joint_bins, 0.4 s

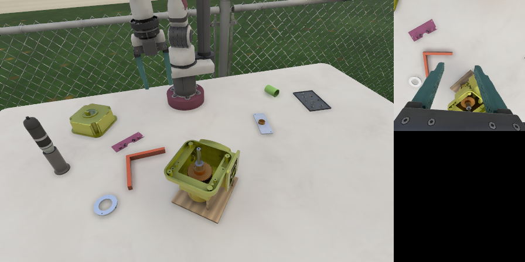R joints 24 2 113 -21 79 -47, 275 -117 252, -2 5 -100, 1 100 5, 58. Camera 866 -125 561, -74 15 -65, 22 97 -4

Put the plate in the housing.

79 127 160 146 96 185 185
